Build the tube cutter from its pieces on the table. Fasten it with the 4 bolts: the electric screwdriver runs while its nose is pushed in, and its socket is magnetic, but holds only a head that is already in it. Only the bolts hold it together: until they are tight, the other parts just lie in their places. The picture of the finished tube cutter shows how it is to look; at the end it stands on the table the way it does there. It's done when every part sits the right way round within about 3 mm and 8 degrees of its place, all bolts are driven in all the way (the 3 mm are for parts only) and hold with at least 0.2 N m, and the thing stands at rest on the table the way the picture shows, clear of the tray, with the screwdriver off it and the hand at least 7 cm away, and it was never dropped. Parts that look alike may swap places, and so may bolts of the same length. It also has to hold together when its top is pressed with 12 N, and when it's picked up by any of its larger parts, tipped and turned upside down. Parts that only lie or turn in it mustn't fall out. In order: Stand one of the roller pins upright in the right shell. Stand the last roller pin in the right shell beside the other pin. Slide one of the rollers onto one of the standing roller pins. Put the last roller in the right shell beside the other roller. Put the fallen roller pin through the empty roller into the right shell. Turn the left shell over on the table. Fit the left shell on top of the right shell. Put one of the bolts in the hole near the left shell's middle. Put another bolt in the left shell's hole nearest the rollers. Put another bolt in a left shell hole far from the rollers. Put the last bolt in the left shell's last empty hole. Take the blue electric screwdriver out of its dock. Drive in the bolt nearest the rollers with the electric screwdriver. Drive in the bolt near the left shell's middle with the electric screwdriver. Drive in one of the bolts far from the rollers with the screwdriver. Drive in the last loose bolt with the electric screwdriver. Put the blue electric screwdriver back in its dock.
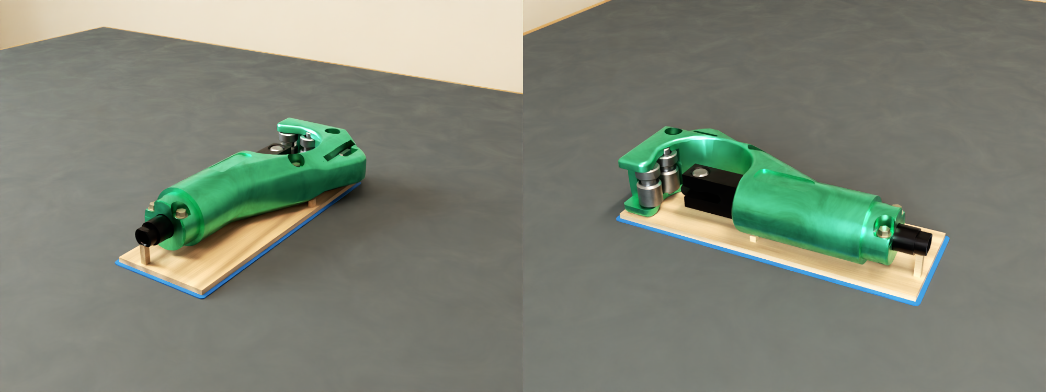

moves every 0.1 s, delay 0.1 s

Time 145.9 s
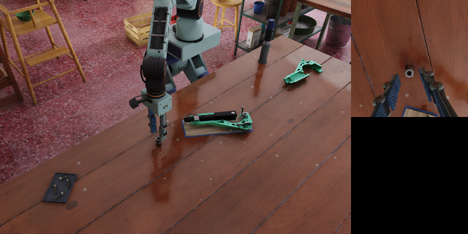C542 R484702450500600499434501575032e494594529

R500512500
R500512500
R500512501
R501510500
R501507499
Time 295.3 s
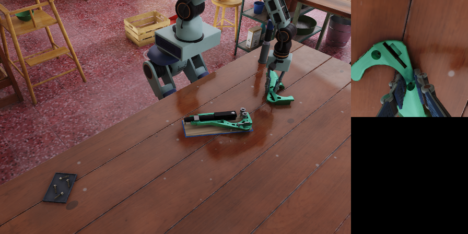C542 R611713532500600501406500535021e565576566

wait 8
R500495500
R500489500
R500478498500498500500
R498469496500496499500
R494469491500491499500
R490475487500486500500
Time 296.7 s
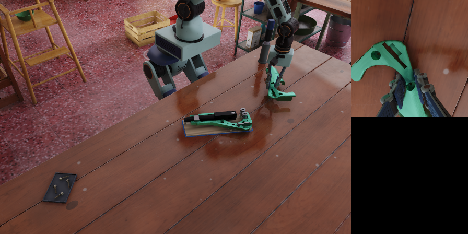C542 R610706532500600500405500532021e561573568

R486479483500483500500
R481481480500482499500
R478482478500482499500
R477484475500482500500
R476485473500482500500
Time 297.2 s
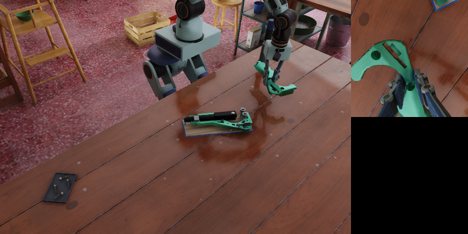C542 R601694521500600500400500497021e549568566

R475487473501482500500
R475488472500482500500
R475489471500482500500
R474491471500482500500
R474493471500482499500
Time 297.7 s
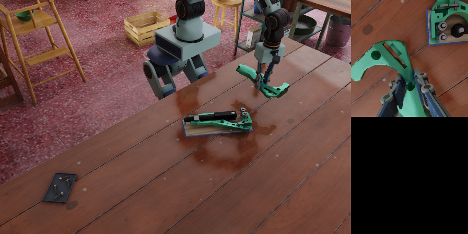C542 R587688506500600501407500464021e541567561

R473493471500482499500
R474493471500482500500
R474494472500482500500
R474496471500482500500
R474498473500482500500
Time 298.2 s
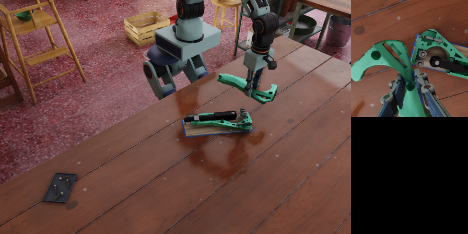C542 R573685490500600501425501434021e534569554

R475500474500482500500
R477502475500482500500
R478504476500482500500
R481506479500483500500
R484507482500485500500
